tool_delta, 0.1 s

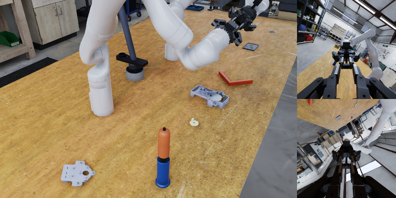R 316 324 966, 55 0 84, -72 -50 48, 17. L 348 322 1013, -55 0 -84, -72 -50 48, 31. Camera 692, -1 56 83, 100 1 0

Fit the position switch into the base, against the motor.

R500500500500500500483 L499500506500500500500
